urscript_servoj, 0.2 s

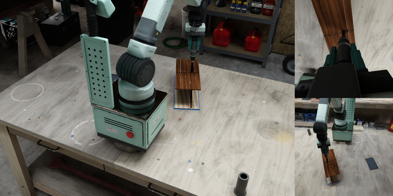R joints 14 30 6 100 -4 50 -27, 482 -105 277, 1 0 -100, 37 -93 1, 31. Camera -927 -554 1003, 72 37 -58, 45 -89 -1
servoj([0.2360, 0.5178, 0.1092, 1.7533, -0.0701, 0.8643, -0.4762])
rq_move(171)

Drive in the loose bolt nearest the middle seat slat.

servoj([0.2368, 0.5167, 0.1092, 1.7521, -0.0699, 0.8662, -0.4771])
rq_move(254)
